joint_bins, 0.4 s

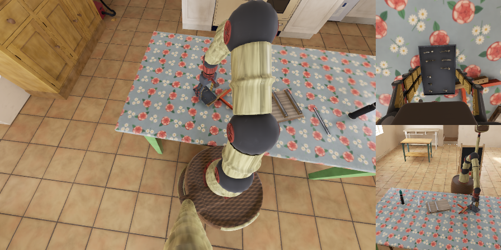R joints 13 20 29 97 0 34 -29, 563 -126 812, 1 0 -100, 27 -96 0, 96. Torso joints 155. Base. Camera 36 171 1623, 38 -13 -92, -31 -95 0

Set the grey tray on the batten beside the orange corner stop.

137 121 131 136 129 123 110 166 128 128 128 128
